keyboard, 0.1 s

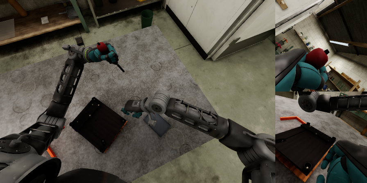R -37 631 107, -12 97 -23, -94 -3 35, 7, tips 17 32 106, 18 63 107, 6 44 74, -10 41 66. L -91 367 259, 57 -16 -81, -76 28 -59, 0, tips 34 -66 101, 20 -39 67, 5 -38 67, -10 -35 61. Base. Camera 736, 0 93 36, 100 0 0

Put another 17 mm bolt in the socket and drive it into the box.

R> d10 w1 i1 q4 x2 thumb 1 3 0 index 0 -2 0 L> middle 1 0 0
